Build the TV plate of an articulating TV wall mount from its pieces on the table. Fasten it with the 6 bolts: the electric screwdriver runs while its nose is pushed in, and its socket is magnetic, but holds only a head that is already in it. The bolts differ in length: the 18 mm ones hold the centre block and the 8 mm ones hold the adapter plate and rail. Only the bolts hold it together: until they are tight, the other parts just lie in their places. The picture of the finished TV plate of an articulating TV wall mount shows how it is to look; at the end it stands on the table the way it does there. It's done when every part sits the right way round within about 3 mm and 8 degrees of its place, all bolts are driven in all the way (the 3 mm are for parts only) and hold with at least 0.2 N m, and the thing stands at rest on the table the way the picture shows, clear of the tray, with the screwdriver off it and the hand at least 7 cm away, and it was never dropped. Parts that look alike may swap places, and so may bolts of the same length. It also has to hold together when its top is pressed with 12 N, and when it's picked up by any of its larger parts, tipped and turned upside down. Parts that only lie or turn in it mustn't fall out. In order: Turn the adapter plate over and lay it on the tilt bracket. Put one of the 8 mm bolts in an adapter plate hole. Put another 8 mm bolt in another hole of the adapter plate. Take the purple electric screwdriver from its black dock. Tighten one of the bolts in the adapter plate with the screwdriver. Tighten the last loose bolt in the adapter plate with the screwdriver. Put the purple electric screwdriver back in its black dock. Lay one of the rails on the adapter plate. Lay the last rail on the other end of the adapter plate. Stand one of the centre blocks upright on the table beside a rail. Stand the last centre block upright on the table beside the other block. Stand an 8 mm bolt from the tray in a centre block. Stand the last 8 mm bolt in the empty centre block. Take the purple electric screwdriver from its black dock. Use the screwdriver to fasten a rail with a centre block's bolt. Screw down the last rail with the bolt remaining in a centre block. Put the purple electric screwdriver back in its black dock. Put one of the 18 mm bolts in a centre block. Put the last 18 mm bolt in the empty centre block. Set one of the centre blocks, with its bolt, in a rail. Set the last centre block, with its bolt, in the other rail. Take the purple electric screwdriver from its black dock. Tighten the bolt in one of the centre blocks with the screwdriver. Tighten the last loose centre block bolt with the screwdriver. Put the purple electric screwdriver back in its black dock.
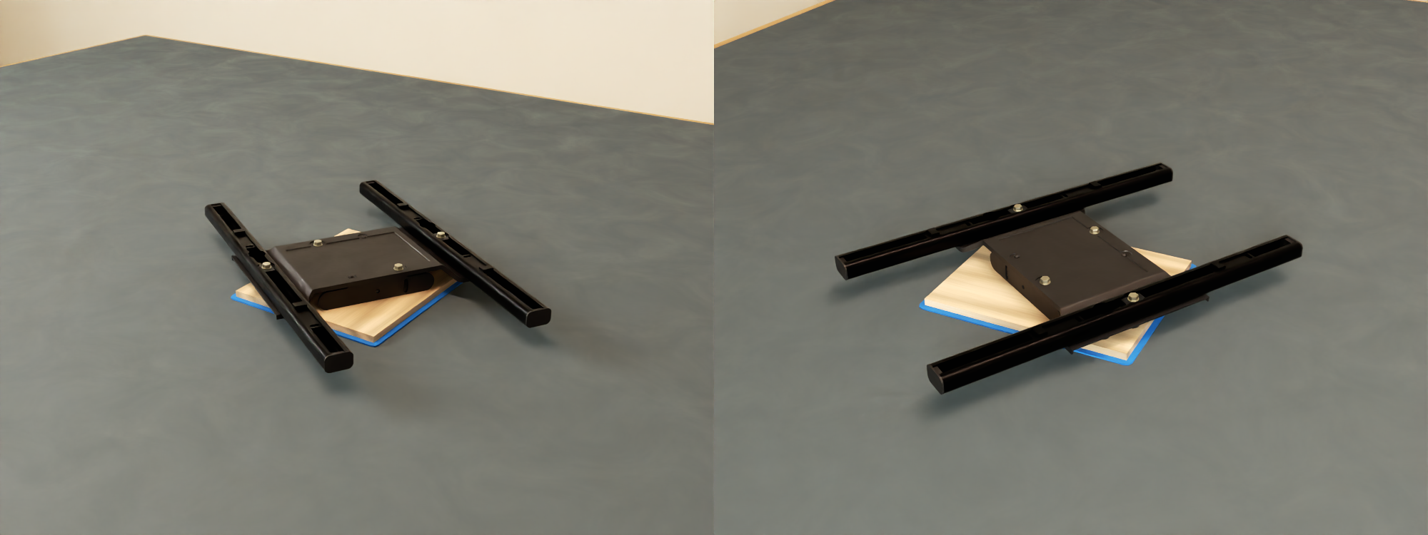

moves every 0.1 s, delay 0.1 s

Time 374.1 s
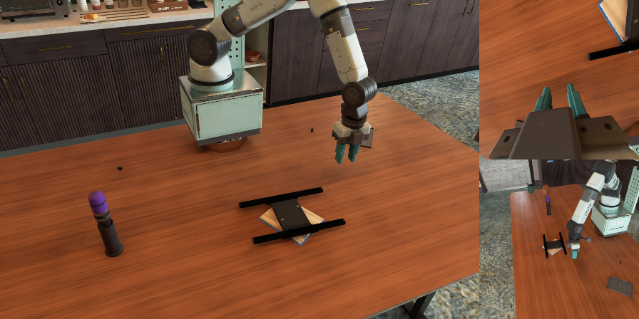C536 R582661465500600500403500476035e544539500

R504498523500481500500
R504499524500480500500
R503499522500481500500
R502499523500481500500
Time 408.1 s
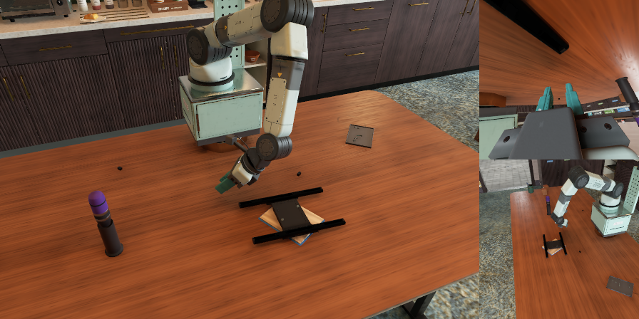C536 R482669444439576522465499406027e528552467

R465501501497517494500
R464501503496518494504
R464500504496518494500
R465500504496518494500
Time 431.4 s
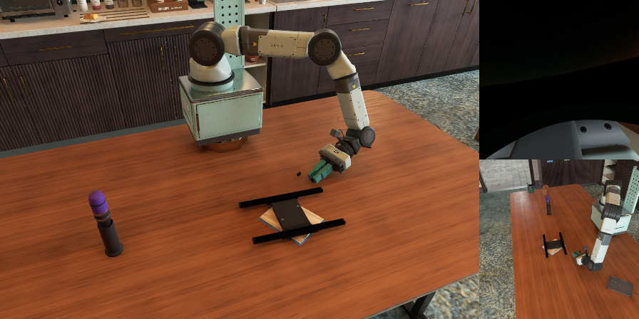C536 R558681465424537447557500418013e565588514

R500504500
R500500500
hold
hold
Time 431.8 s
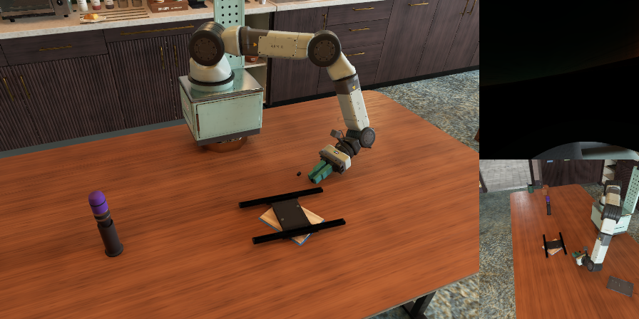C536 R558681465424537447557500418013e565589514

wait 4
R500500500500500500514
R500500500500500500510
hold
hold
hold
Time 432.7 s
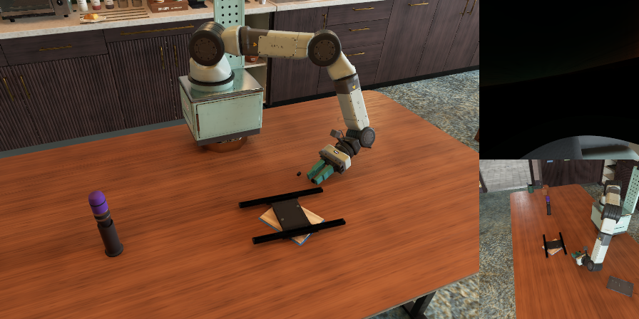C536 R558681465424537447557500418023e565589514

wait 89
R500495500
R501488501
R508486507502501496500
R516489514505503492500
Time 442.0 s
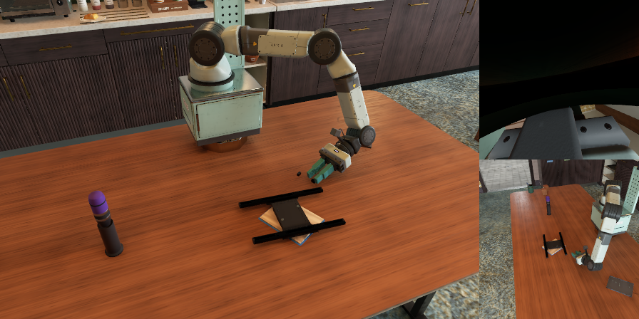C536 R558679465424537447557500418023e565587515

R523493520507505488500
R526498523508506486500
R527500524509506485500
R528499525509505485500
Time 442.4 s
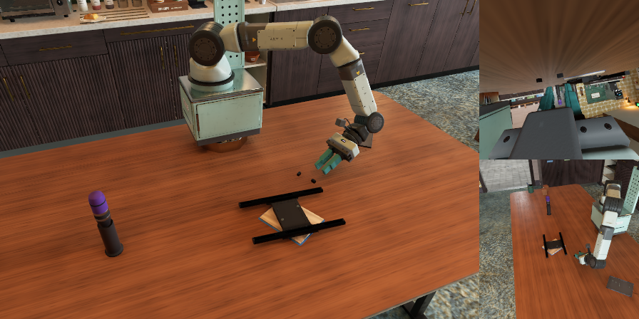C536 R566676473428553455552499415023e564578514

R529499526509505484500
R529500528508506484500
R528499529508506484500
R527498530508506484500
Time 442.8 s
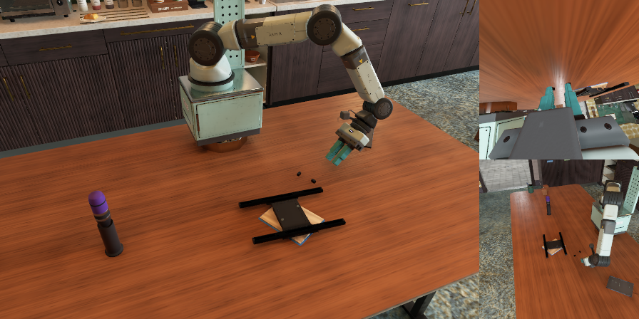C536 R578676484439573468545499411023e563570513

R526499530507505484500
R526499531507506484500
R525499532507505484500
R524498534507506484500
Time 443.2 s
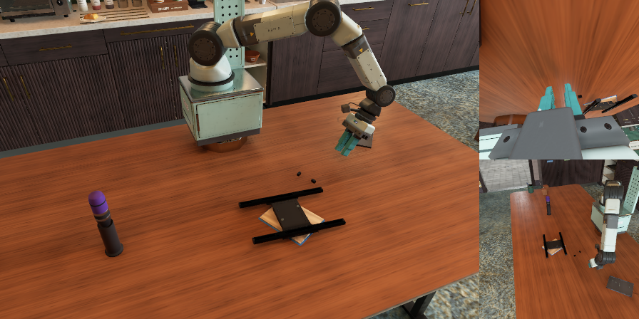C536 R589675496456587480538499408023e561563513

R524498536506506483500
R523498536505505483500
R524497537506505483500
R523497535505505484500
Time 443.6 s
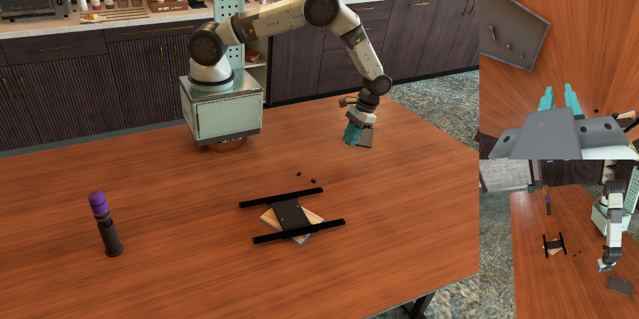C536 R599675511477597491530499405023e559557515

R520500532505505485500
R517505529504504487500
R510510517503503492500
R503513508
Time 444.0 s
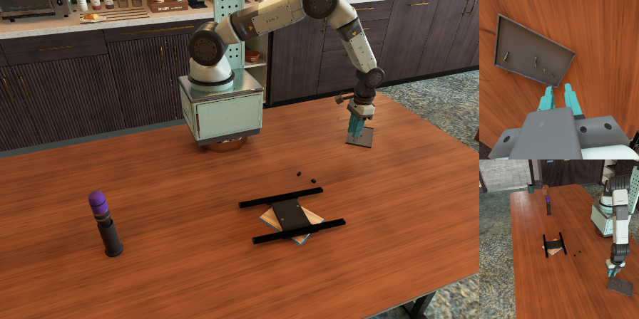C536 R608675524497600499524500403023e558553519

R500510501500500499500
hold
hold
hold
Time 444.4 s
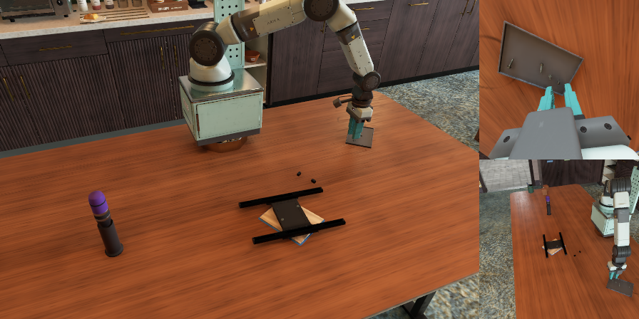C536 R608678526500600500523500403023e559555520

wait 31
R499501500500501500488
R499503500
R499505500
R500506500
R500506500
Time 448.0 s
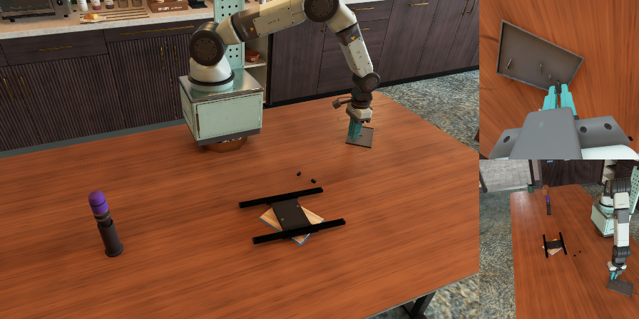C536 R608680526500600500522500402011e559556520

R500506500
R500505499
R500505499
R500504500
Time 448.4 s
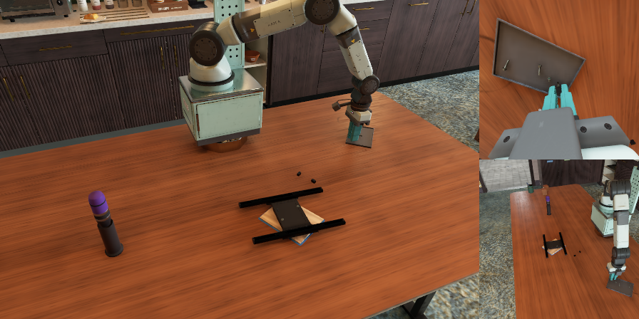C536 R608682526500600500522500402011e560557520

R500503500
R500502500
R500502500
R500502500
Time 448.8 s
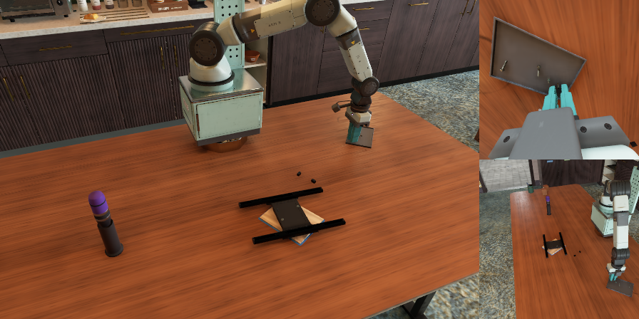C536 R608683526500600500522500402011e560558520

R500502500
R500502500
R500502500
R500500500
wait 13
R500500500500500500497
hold
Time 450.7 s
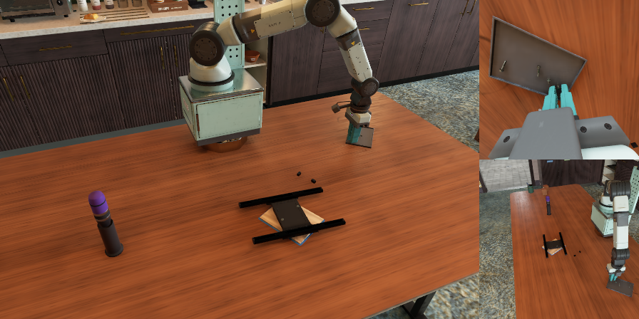C536 R608684526500600500522500402011e561559520

hold
R500500500500500500497
hold
hold
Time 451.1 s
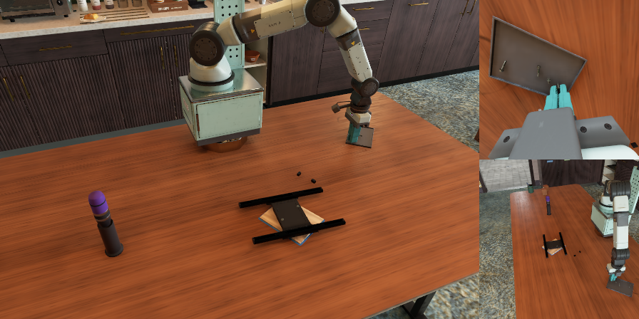C536 R608684526500600500522500402006e561559520

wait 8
R502500500
R504500500
R506500500
R506500500
R506500499
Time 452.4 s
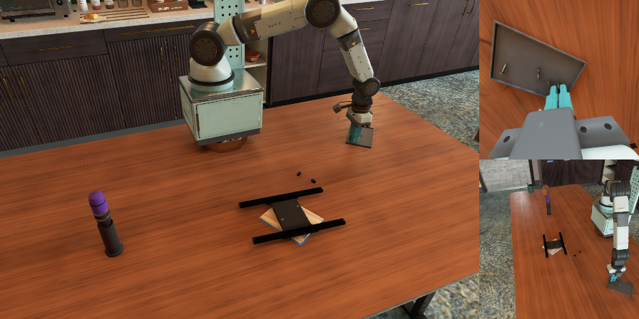C536 R610684526500600500522500402006e561560520

R506500499
R505500500
R505500500
R506500500
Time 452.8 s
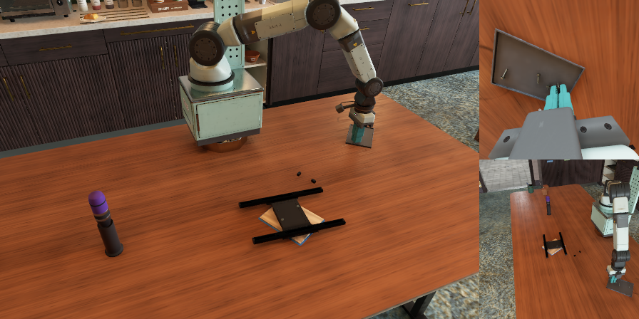C536 R612684526500600500522500402006e561561520

R506500499
R506500500
R506500500
R506501500
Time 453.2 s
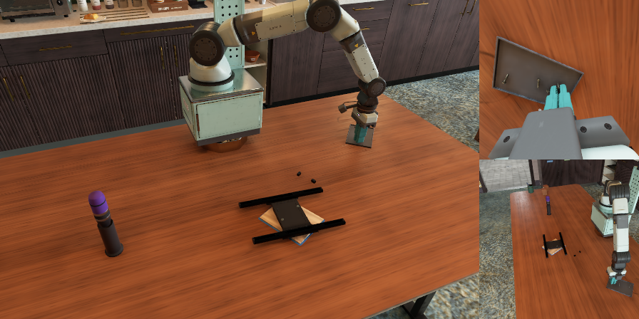C536 R614684526500600500522500402006e562563520

R506500500
R505500500
R505501500
R506501500
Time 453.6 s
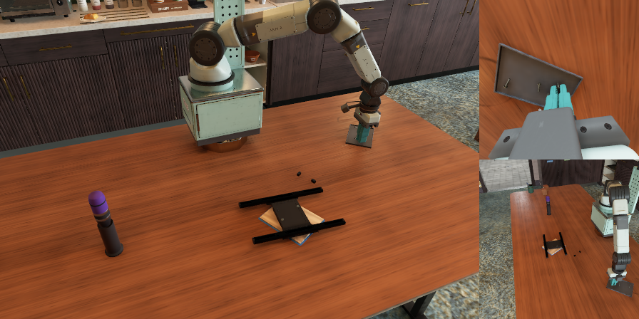C536 R617684526500600500522500402006e562564520

R506500500
R506500499
R505500499
R504500499
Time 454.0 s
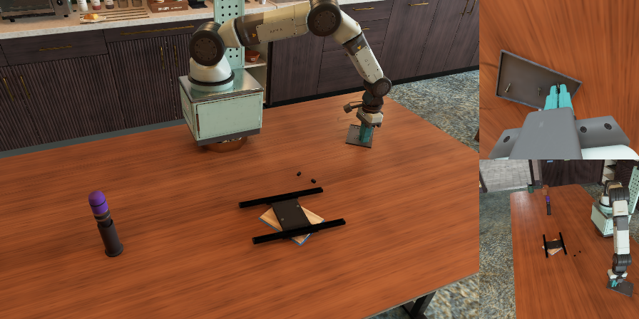C536 R619684526500600500522500402006e563566520

hold
hold
hold
hold
hold
R500500500500500500508
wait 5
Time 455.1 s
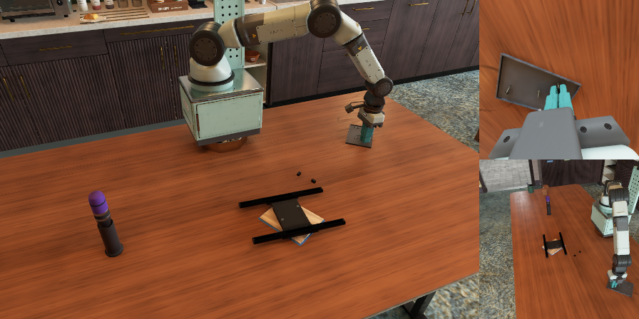C536 R620684526500600500522500402006e563567520

hold
hold
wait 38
R500498500
R500491500
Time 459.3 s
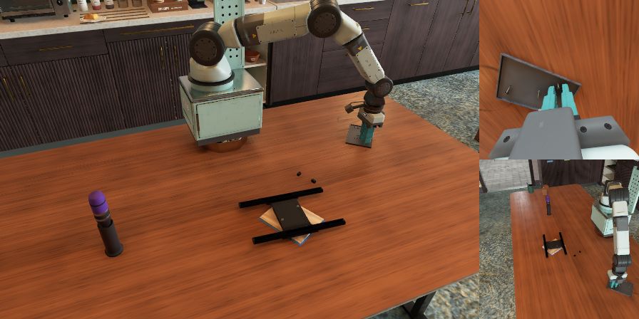C536 R620684526500600500522500402014e563567520

R499484500500500500510
R497479499
R495483499
R496496499
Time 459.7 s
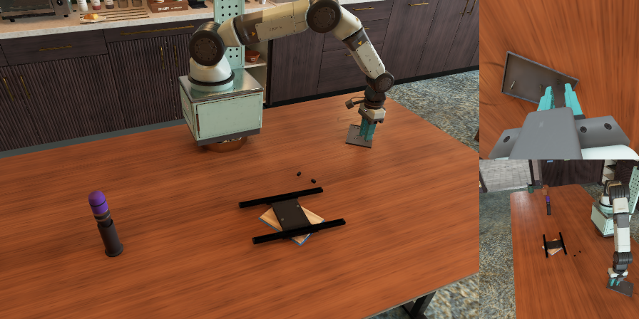C536 R619678525500600500522500402024e562562520

R498506500
R500506500
hold
R500501500
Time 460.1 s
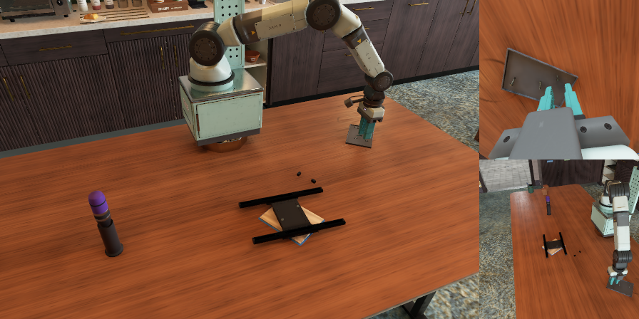C536 R618678525500600500522500402024e561561520

hold
hold
hold
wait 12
R500500500500500500487
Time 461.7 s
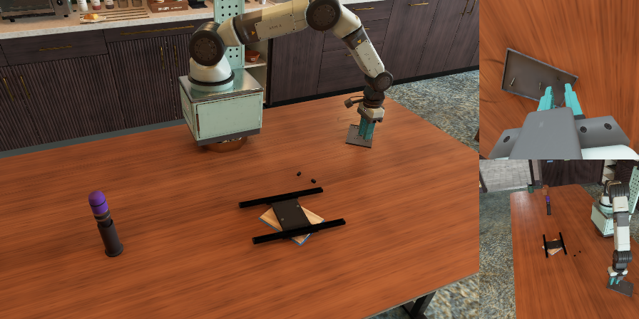C536 R618678525500600500522500402024e561561520

R500502500
R500504500
R501505500
R501505500500499499500
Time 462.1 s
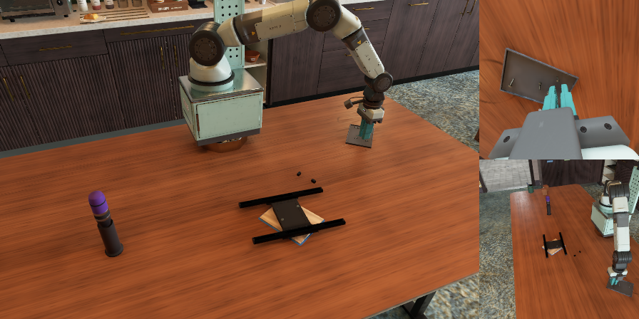C536 R618679525500600500522500402011e562562520

R501505500
R500506500500499500500
R500506500
R500506500
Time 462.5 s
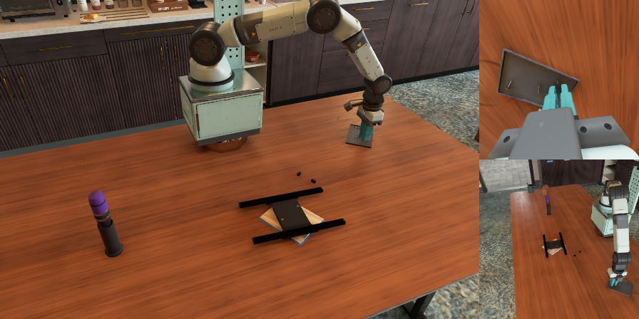C536 R619682525500600500523500403011e562564520

R500505500
R500505500
R500504500
hold
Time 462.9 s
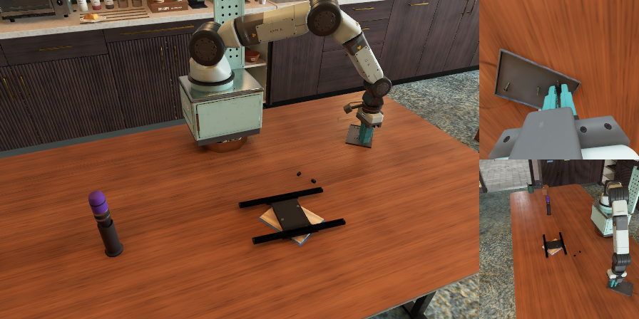C536 R619684525500600500523500403011e563566520

R500501500
R500502500
R500503500
hold
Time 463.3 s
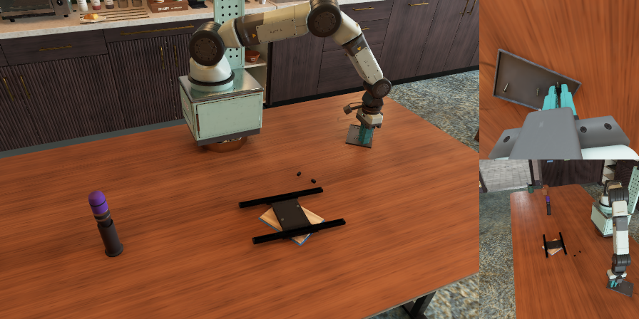C536 R619685525500600500523500403011e563566520

R500500500
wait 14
R500500500500500500489
hold
hold
hold
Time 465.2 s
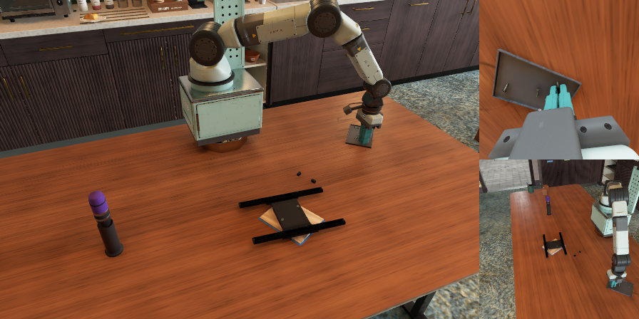C536 R619685525500600500523500403006e563566520

hold
hold
hold
hold
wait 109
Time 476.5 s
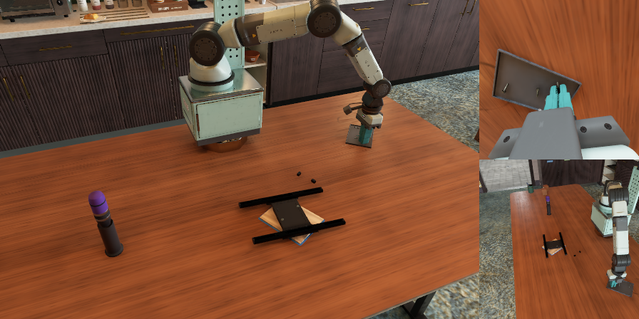C536 R619685525500600500523500403006e563566520

R500498500
R499492499
R497485497499499501500
R491479490498496505500
R484477482497493510500
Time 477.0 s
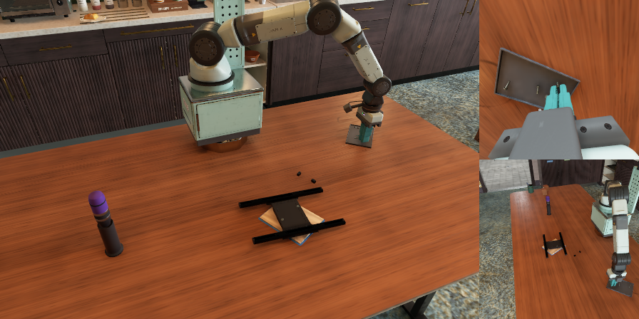C536 R618682525500600499524499403006e562564519

R479476475495490513500
R477476473494489514500
R475475471494488515500
R474476472494488515500
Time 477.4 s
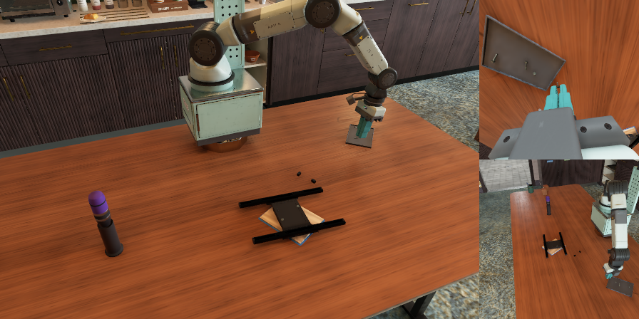C536 R610672516485599492536498407006e560558517

R473478473493489515500
R473482473492489514500
R474486473491488514500
R475488474491488513500
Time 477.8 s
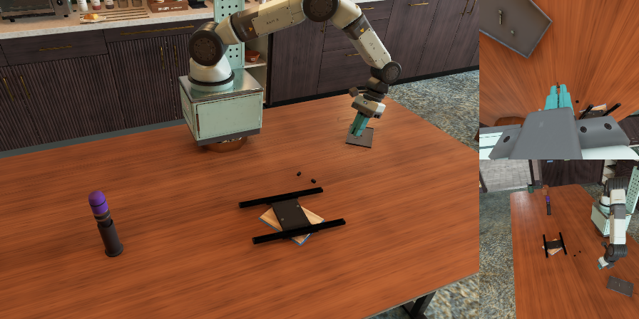C536 R599663504468592479551498414006e558554517

R475492476490488513500
R474494476489489513500
R474498478489489512500
R474500478489488512500
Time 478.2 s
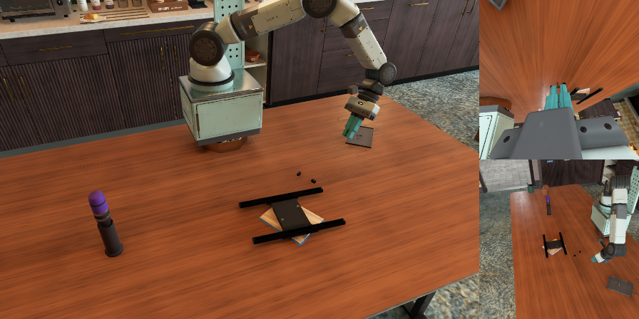C536 R589659494457581460565498424006e558553519

R474502479489488511500
R475504480488488510500
R475507480487488510500
R475510482487489510500
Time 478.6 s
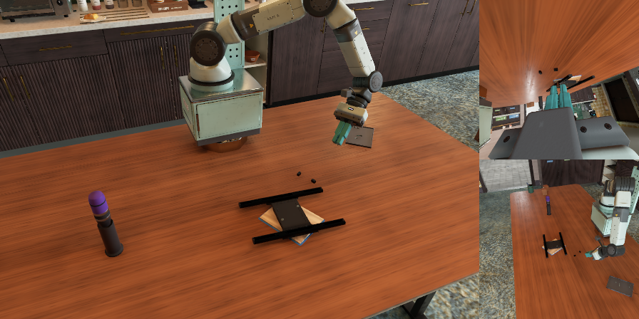C536 R578660485453566441577498437006e559554525

R474512484487489509500
R474513485487488508500
R474514486487488508500
R475515487487489508500
